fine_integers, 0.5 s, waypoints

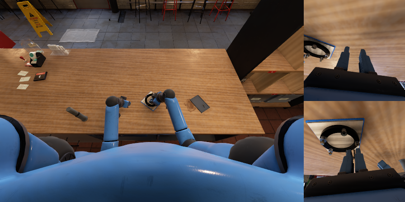R 499 2 82, 26 47 -84, -87 49 1, 11. L 485 195 75, 43 -16 -89, 34 94 0, 28. Base. Head 0 62. Camera 94 0 846, 47 0 -88, 0 -100 0
49884,163,8204,-13290,22640,3958,1062,48452,19505,7525,4667,26340,-1165,2836,0,0,0,7,10831

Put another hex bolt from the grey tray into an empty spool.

49765,2201,5839,-12855,22357,4339,17,48461,19494,7518,4669,26340,-1167,2836,1,-12,-1,18,10848
